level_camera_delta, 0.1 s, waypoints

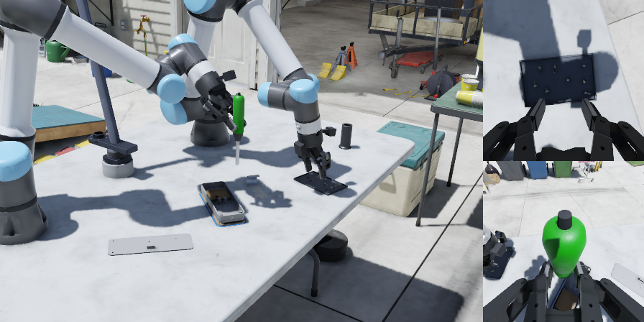R -6 498 1427, 57 64 -52, -67 0 -74, 31. L 247 694 1553, 22 96 16, 58 0 -82, 60. Camera 758, 1 40 92, 100 -2 0

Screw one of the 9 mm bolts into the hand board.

R501499500500499500490 L531501502502529495470
